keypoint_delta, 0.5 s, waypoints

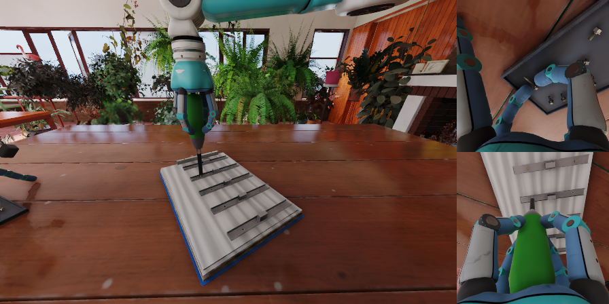R -70 94 332, 1 100 1, 93 0 -36, 27, tips 0 -21 122, 20 0 122, 0 20 122, -21 0 122. L -538 240 246, 0 100 0, 98 0 -22, 10, tips 0 12 111, 90 0 114, 0 -11 111, -96 0 109. Base. Head -24 25. Camera 244, 0 42 91, 100 0 0

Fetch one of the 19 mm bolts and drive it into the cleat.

R500504500514501494486501505t500529480i460505466m502458465r538506470 L500500500504500499495501501t500499500i504500497m500498502r500500500 B500500500 E499500
